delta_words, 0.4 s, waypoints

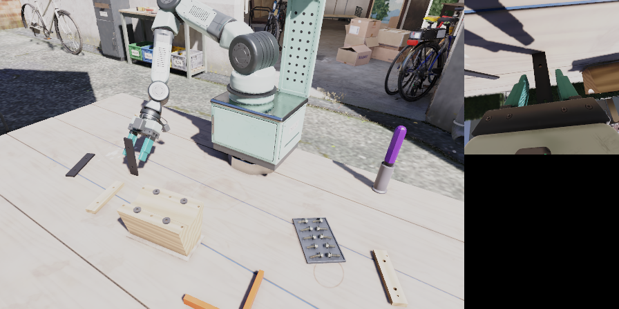R -308 527 823, -30 71 -64, 91 0 -42, 54. Camera 596, 1 53 85, 100 -2 0

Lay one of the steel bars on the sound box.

R left 2 up 2 near 6 tipaway 22 tipright 10
